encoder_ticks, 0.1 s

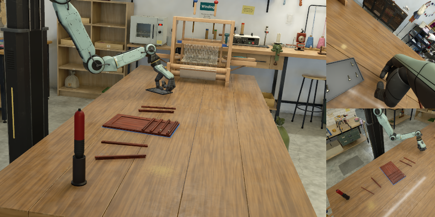R joints -45 22 87 -21 -84 38, 545 397 36, -9 -2 -100, 99 9 -9, 3, tips 22 41 128, 24 73 131, 8 52 90, -13 48 80. Torso joints 611. Base. Camera 1140 -1741 566, -26 93 -28, 96 29 7
1530,2294,3041,1813,1091,2476,3,22,41,128,24,73,131,8,52,90,-13,48,80,611,0,0,2048

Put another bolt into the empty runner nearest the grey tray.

1469,2306,3016,1775,1101,2540,3,23,41,128,24,72,130,8,53,89,-13,48,80,611,0,0,2048
